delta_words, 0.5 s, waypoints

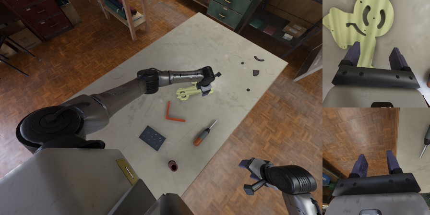R 402 569 -83, 0 100 1, -67 0 74, 50. L 290 666 397, 22 97 7, 28 1 -96, 75. Base. Head 48 69. Camera 724, 0 93 36, 100 0 0

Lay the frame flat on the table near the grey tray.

R right 0 L left 50 down 28 away 23 tipnear 4 cw 2 tipleft 13
